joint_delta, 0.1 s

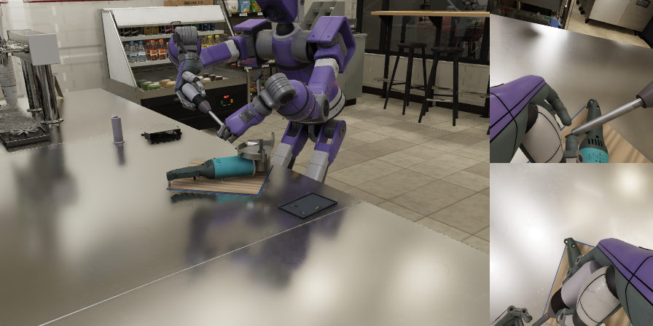R joints 107 18 -55 78 69 -91 130, 626 31 271, 8 83 -55, 36 -54 -76, 29, tips 15 24 124, 24 68 126, 6 68 125, -10 43 55. L joints 80 14 4 68 51 -97 15, 632 157 182, -29 -67 -68, -96 17 23, 7, tips 17 -31 106, 18 -63 108, 6 -44 74, -10 -40 66. Torso joints 384. Base. Camera 1621 1036 572, -72 -60 -34, -63 78 -2

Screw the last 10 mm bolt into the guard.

R500501500501501499500485t503528491i497483495m500485495 L500500500501500500500501t500500500i500500500m500500499r500500500 B500500500
